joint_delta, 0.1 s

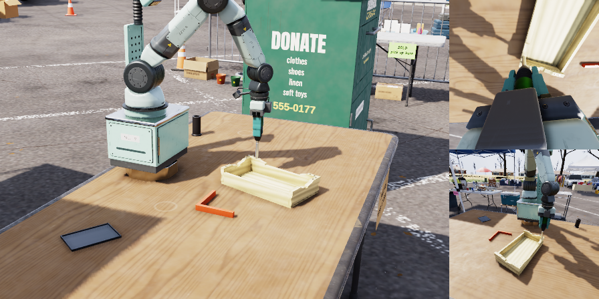R joints -9 36 23 120 -31 30 46, 367 155 167, 1 -2 -100, 16 -99 2, 33. Camera 987 -1631 770, -37 87 -34, 92 39 2

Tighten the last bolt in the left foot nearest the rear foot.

R429505461479479539554467
